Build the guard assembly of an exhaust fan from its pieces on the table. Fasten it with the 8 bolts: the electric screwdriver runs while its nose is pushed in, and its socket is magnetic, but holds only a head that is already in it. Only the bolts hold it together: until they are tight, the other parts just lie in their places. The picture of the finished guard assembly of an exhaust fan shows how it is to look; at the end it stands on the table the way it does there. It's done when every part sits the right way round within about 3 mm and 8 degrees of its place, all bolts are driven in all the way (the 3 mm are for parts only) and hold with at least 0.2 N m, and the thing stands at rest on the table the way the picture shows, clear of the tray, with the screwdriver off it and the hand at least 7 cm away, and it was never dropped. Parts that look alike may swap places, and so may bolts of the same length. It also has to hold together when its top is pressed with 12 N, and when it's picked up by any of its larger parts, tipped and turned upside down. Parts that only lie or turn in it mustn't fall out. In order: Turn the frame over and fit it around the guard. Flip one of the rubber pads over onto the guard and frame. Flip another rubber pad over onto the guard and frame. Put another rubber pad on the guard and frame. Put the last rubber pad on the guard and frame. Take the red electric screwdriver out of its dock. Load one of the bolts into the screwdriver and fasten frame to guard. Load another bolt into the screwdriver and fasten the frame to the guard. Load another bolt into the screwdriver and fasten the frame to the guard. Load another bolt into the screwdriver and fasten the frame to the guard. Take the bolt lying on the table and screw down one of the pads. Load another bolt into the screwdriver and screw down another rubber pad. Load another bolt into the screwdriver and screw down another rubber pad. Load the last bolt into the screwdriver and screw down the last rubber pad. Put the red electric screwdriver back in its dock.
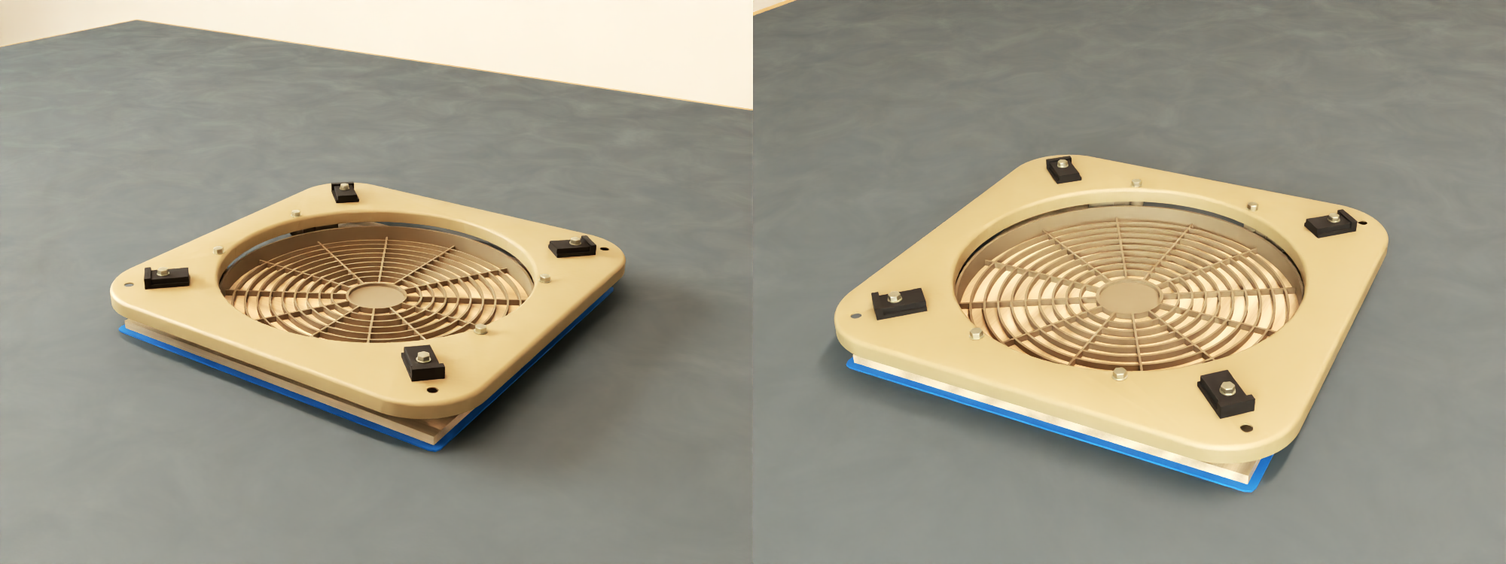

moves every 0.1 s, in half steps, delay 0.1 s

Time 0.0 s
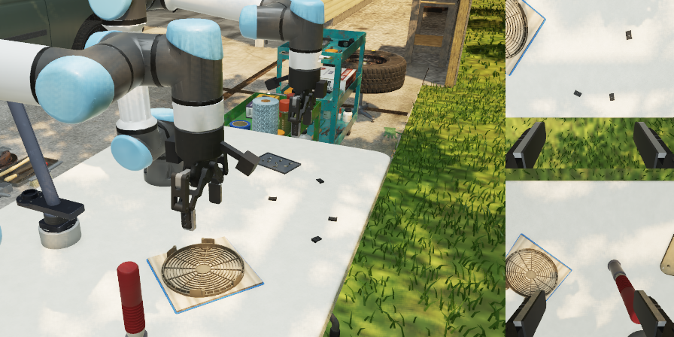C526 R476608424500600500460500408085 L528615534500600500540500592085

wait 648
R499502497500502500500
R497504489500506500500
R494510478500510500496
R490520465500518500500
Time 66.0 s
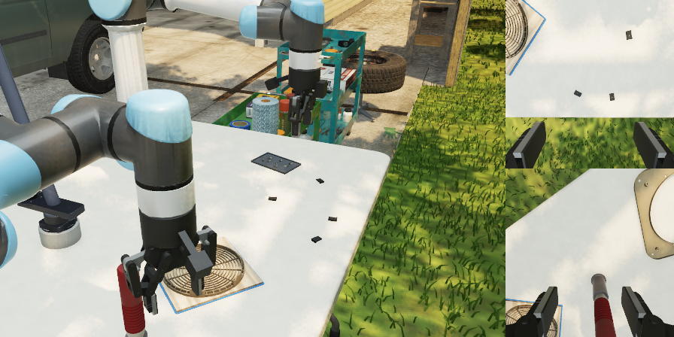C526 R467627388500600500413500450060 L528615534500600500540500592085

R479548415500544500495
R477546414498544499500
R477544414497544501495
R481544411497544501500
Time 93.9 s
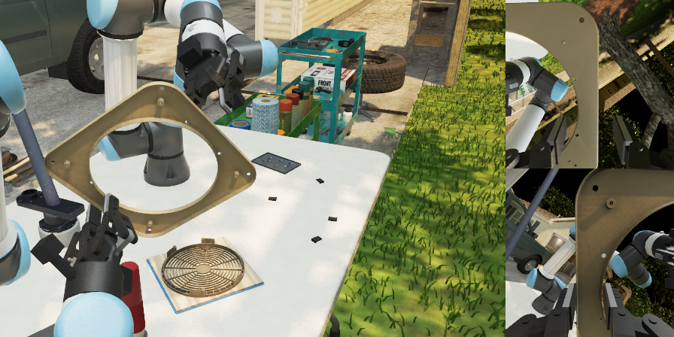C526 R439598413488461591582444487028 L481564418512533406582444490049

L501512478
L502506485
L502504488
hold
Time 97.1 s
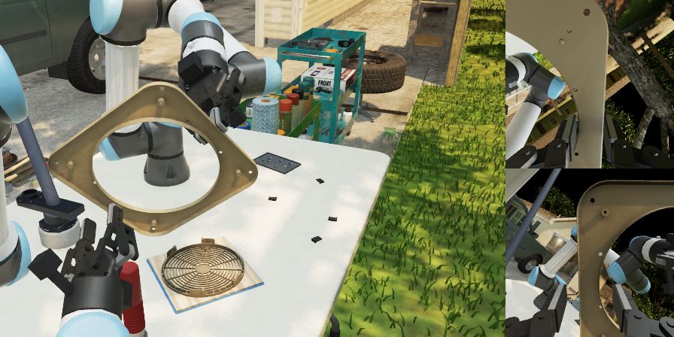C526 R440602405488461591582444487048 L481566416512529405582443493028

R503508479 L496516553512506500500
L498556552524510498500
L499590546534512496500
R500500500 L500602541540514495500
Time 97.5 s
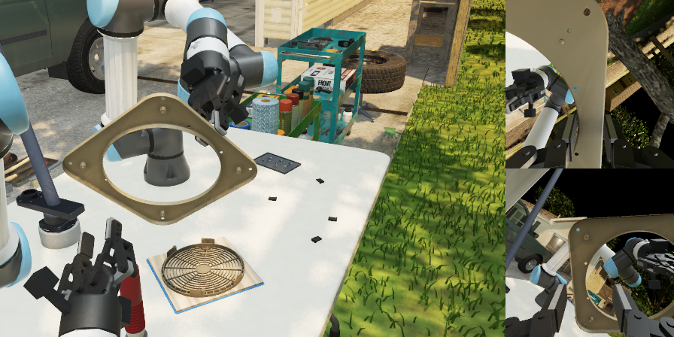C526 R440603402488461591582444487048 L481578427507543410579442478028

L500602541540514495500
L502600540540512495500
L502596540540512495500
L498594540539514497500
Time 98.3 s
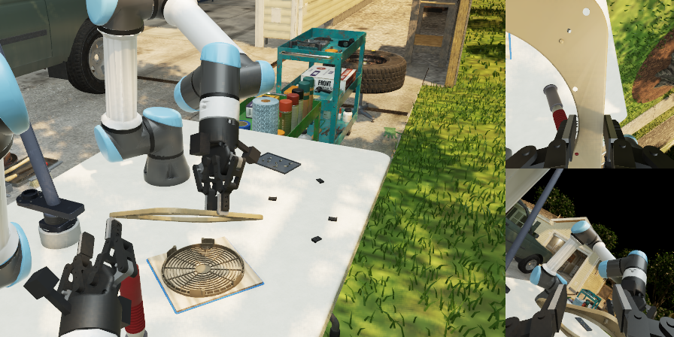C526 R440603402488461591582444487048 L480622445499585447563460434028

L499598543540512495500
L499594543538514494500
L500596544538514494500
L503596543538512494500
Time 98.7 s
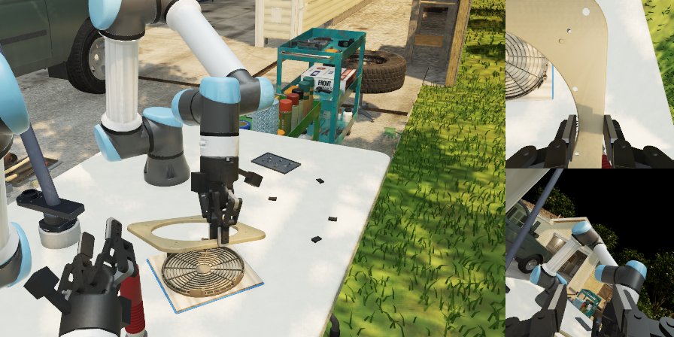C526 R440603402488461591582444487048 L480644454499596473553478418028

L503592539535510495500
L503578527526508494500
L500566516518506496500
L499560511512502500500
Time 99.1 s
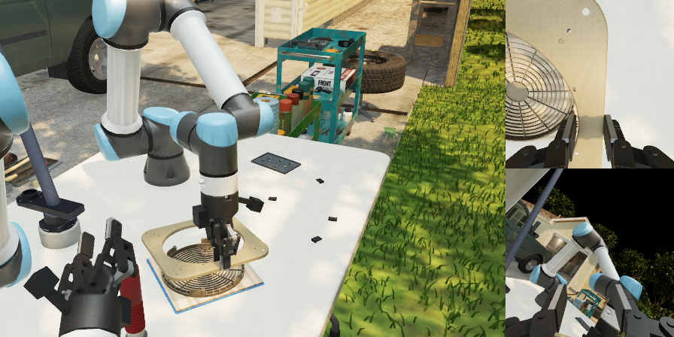C526 R440603402488461591582444487048 L481662461502600493547493412028

L501552507507502499500
L501540503
L500526500
L498512499
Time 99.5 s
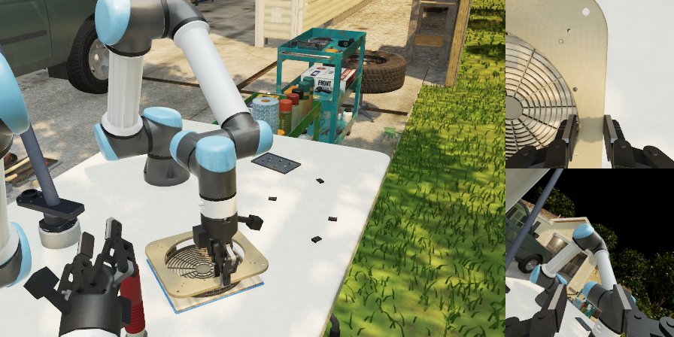C526 R440603402488461591582444487048 L481671461503600495546495411028

hold
hold
hold
hold
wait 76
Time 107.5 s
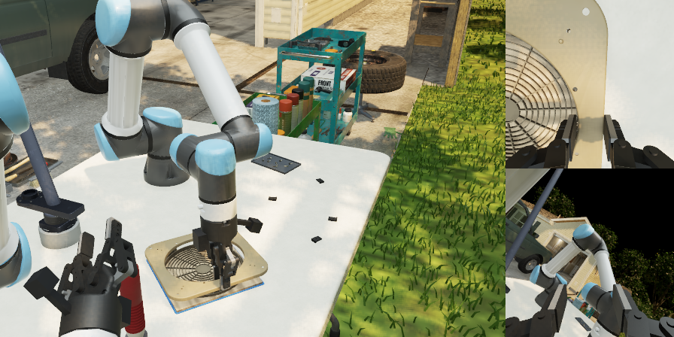C526 R440603402488461591582444487048 L481672461503600495546495411028

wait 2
L500504500502498501500
L500508500
L497510501501498503500
L497508501
L498504503
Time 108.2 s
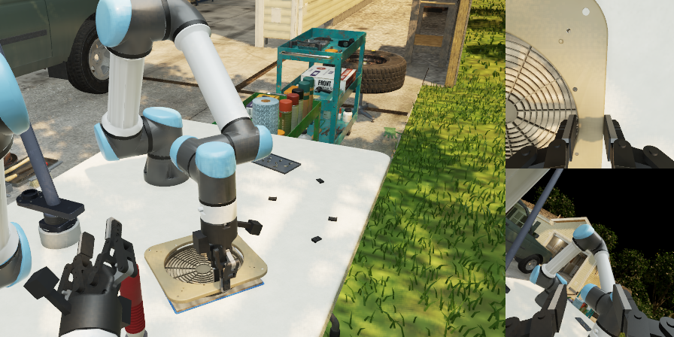C526 R440603402488461591582444487048 L481674461502600495547495412028

L498500503503500502500
L498500503
L498502503503500502500
L496504502
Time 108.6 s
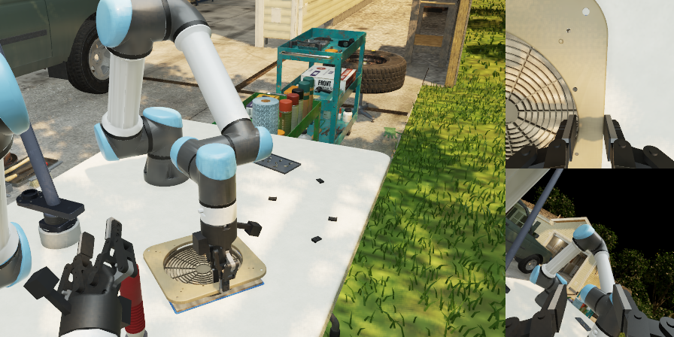C526 R440603402488461591582444487048 L480674462501600496547496412028

L497506501505500503500
L499508502
L499508502503500502500
L500508500503500502500
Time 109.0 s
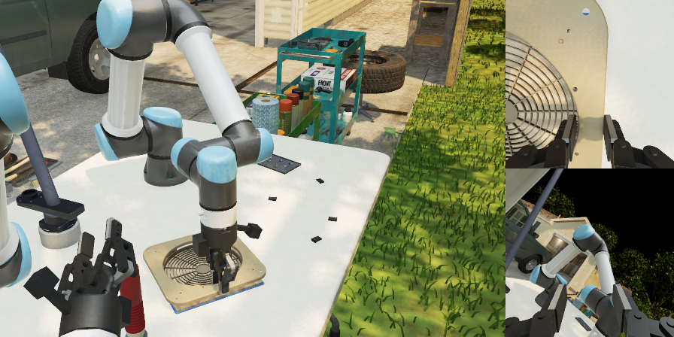C526 R440603402488461591582444487048 L480675462500600498547498412028

L500506500
L500504500
L499502502498500499500
L499502502497500498500
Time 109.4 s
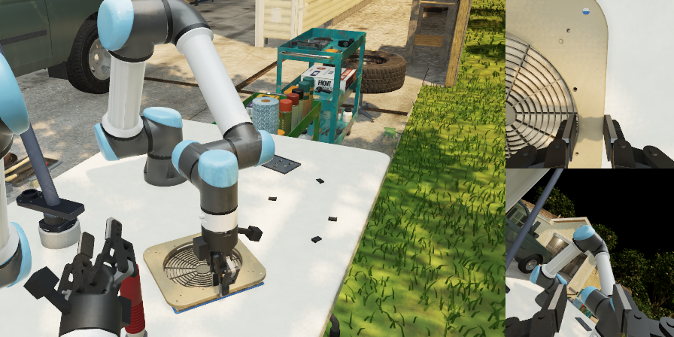C526 R440603402488461591582444487048 L480677462499600499547500412028

L499502502497500498500
hold
hold
hold
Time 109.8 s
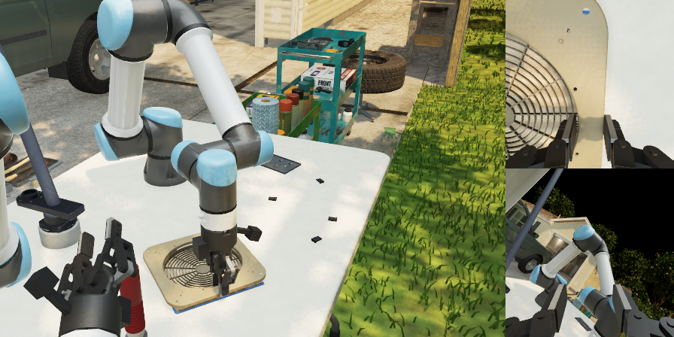C526 R440603402488461591582444487048 L480677462500600498547498412028

hold
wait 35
L499502502498500499500
hold
L498502503498498499500
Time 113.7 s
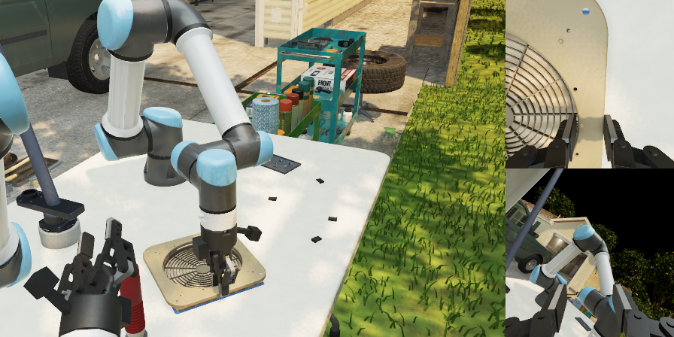C526 R440603402488461591582444487048 L480677462501600497547497412028

L500502504
L501504503
L502504501
L500504500500500500500
L498504499
L497504501500502500500
hold
L498504503
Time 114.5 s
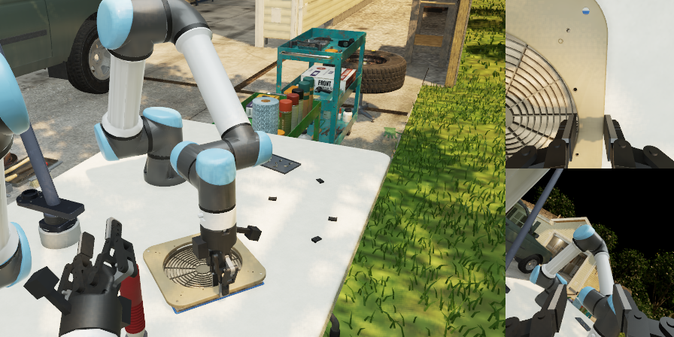C526 R440603402488461591582444487048 L480677462502600496547496412028

L499504502500500500500
L501502503500498500500
L502502501
hold
L500504500
hold
L497504501500500500500
L499504502
hold
L502504501
hold
L500504500
hold
L498504499
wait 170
L500502500499500502515
L500502500499500502514
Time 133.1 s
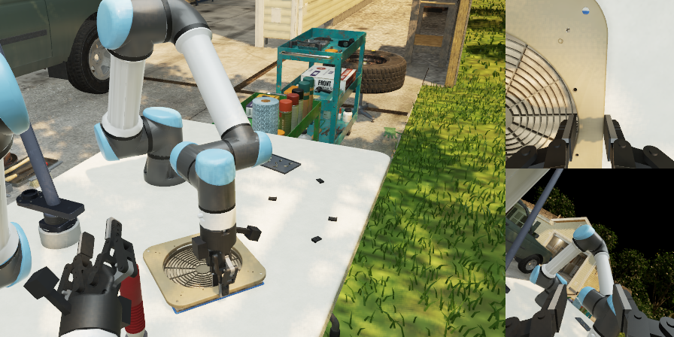C526 R440603402488461591582444487048 L480677462502600496547496412029

hold
hold
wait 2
L500496500
L500488500
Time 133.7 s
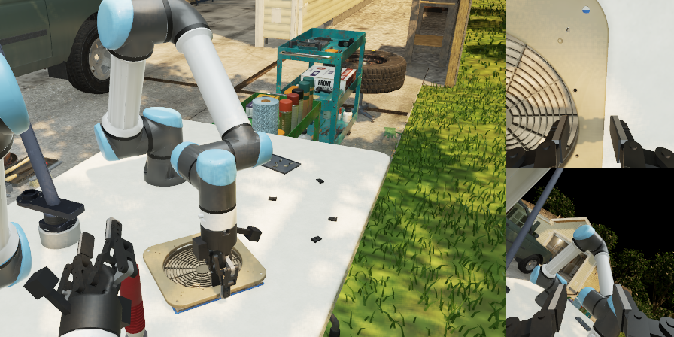C526 R440603402488461591582444487048 L480677462501600496547496412042

L500478500
L501468498
L507464504502498501503
L520462518502498501503
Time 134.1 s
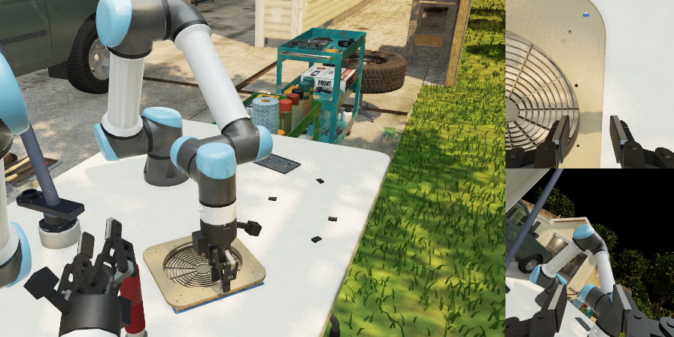C526 R440603402488461591582444487048 L480672462501600496547496412043

L537470537500498500493
L558484556502496501500
L573496566503494499500
L576500568503494499500
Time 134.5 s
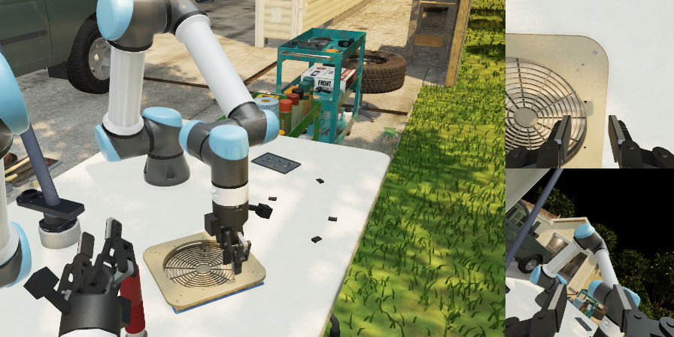C526 R440603402488461591582444487048 L490667471501600496550497413039

L573502566502494501496
L570502567502494501500
L572502568503494499497
L572502568503494499500
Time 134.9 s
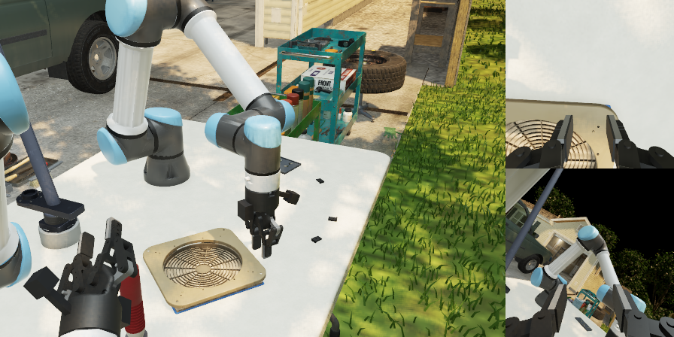C526 R440603402488461591582444487048 L506667486501600497554497416032

L575500570503494499500
L576498568503494499500
L576500568502494501496
L576502568502494501500
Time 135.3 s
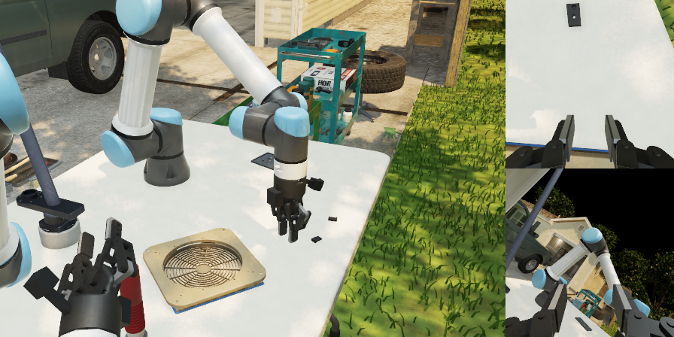C526 R440603402488461591582444487048 L523667502500600498557498418028

L575502567503494499500
L568504566503494499500
L554510556503496499500
L537522537
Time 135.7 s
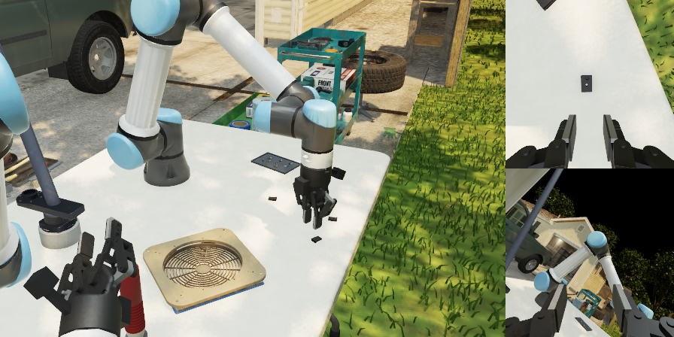C526 R440603402488461591582444487048 L539668517500600499561499421029

L521530516501498498503
L508530507
L500520500501500498494
hold
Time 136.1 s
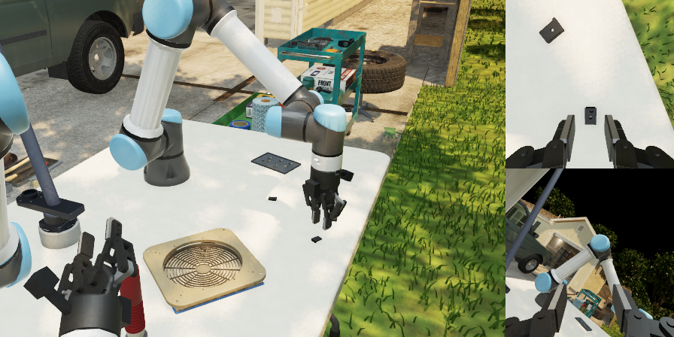C526 R440603402488461591582444487048 L543673520500600500562500421032

L498502499500500500500
L500500500
hold
hold
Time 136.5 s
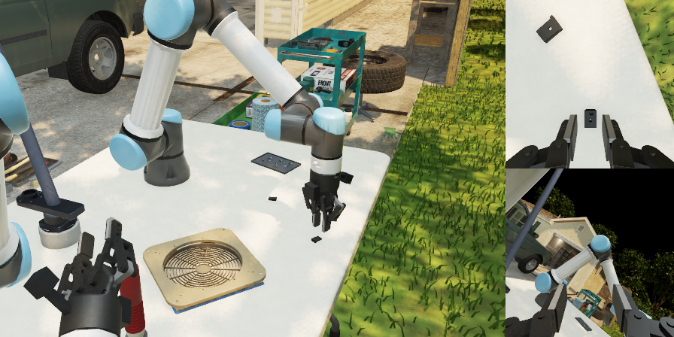C526 R440603402488461591582444487048 L542674520500600500562500421026

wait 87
L500504500
L498512499
L498520499
L500526500
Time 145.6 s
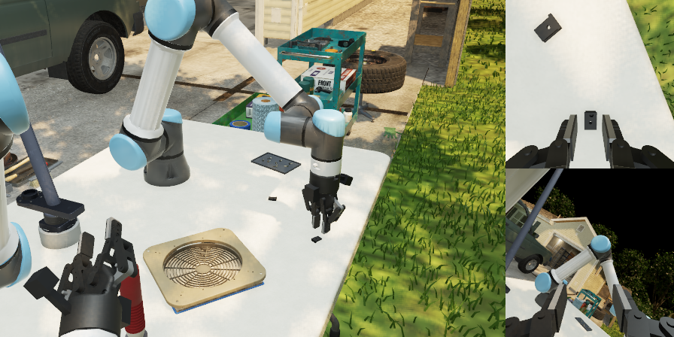C526 R440603402488461591582444487048 L542677520500600500562500421026

L500524500
L500518500
L501512498
L501510498
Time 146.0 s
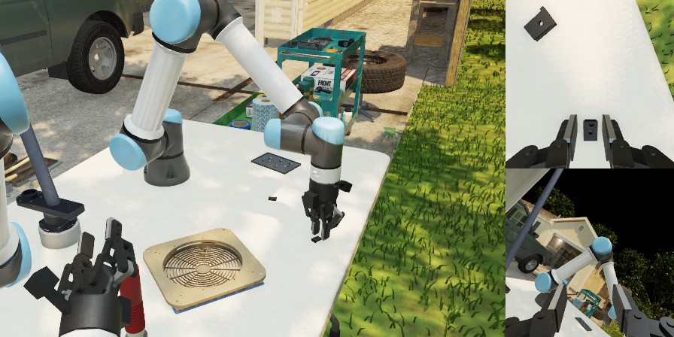C526 R440603402488461591582444487048 L542681520500600500562500421026

hold
L500502500
L500500500500500500474
hold
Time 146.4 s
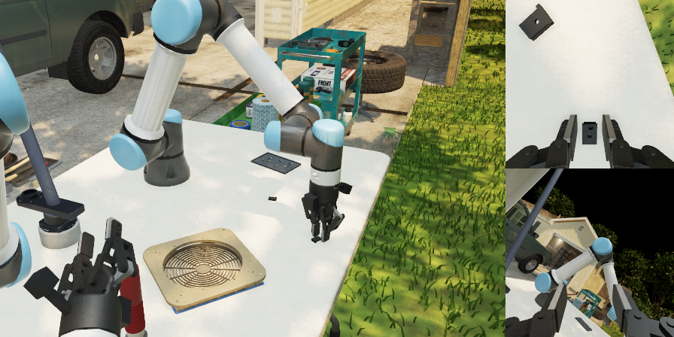C526 R440603402488461591582444487048 L542682520500600500562500421018

L500500500
hold
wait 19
R503496502499500497500 L500492500
R510492506500502496496 L500480500
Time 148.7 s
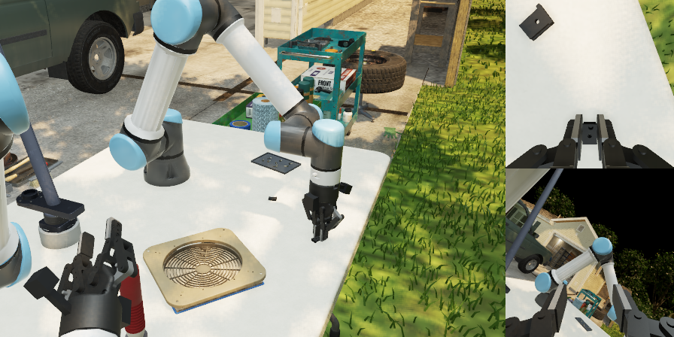C526 R441603402488461591582444487048 L542682520500600500562500421015

R522486515503504490500 L496462495498502499500
R536480522506506485496 L489444487494502499500
R551476531506510481500 L478436469485506494500
R568476538508514474495 L467434449475510491500
